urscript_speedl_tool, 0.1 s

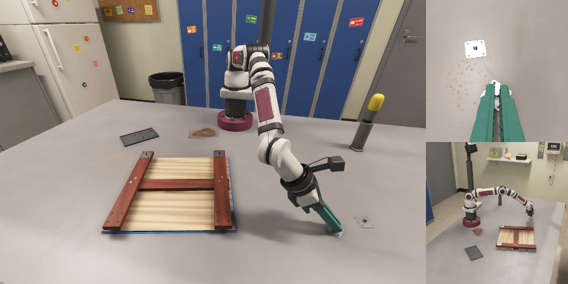R 280 413 296, 65 74 -17, -26 0 -97, 6. Camera 434, -1 52 85, 100 2 0

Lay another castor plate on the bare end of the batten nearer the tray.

speedl(in_tool([0.042, 0.001, -0.060, -0.01, -0.08, -0.13]), a=5)
rq_move(255)
